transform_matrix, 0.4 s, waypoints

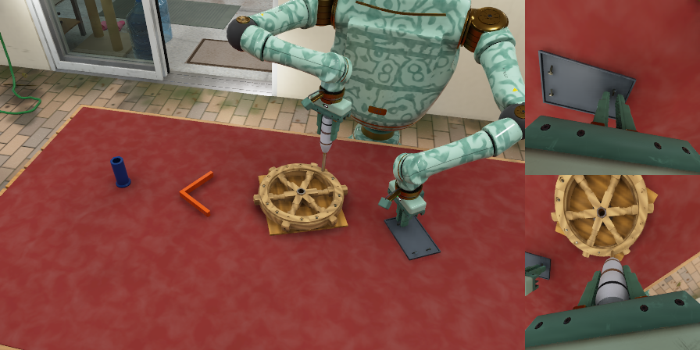R 394 -104 194, 1 0 -100, -34 -94 -1, 37. L 486 166 23, -8 8 -99, -73 -68 1, 12. Base. Camera 1419 131 985, -67 -29 -68, -39 92 -1
right matrix: 0.939 -0.343 0.007 0.394 -0.343 -0.939 0.004 -0.104 0.005 -0.006 -1.000 0.194; gripper: 0.037
left matrix: 0.674 -0.734 -0.078 0.486 -0.730 -0.679 0.077 0.166 -0.110 0.005 -0.994 0.023; gripper: 0.012
base: 0.000 0.000 0.000

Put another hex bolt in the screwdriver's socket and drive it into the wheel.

right matrix: 0.939 -0.343 0.008 0.394 -0.343 -0.939 0.001 -0.104 0.007 -0.004 -1.000 0.190; gripper: 0.027
left matrix: 0.674 -0.735 -0.078 0.487 -0.730 -0.679 0.077 0.166 -0.109 0.005 -0.994 0.016
